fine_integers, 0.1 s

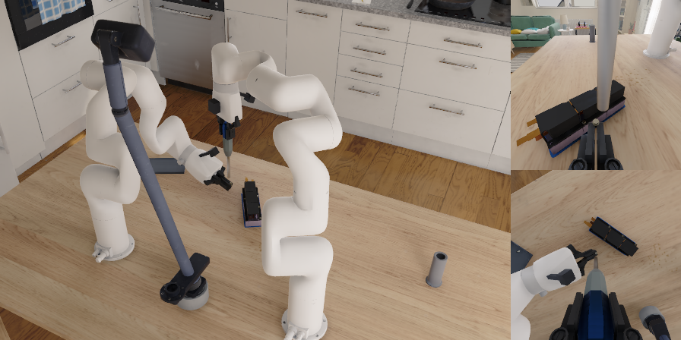R 407 101 317, 0 1 -100, -42 -91 0, 29. L 416 122 87, -8 -92 -37, -100 8 0, 2. Camera -847 -647 1240, 71 37 -60, 46 -89 0
40714,10074,31702,-30653,6677,63,2863,41556,12228,8727,14128,-15338,9520,185

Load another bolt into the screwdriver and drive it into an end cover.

40734,10053,31793,-30647,6675,59,0,40955,12710,8713,14093,-15348,9492,0
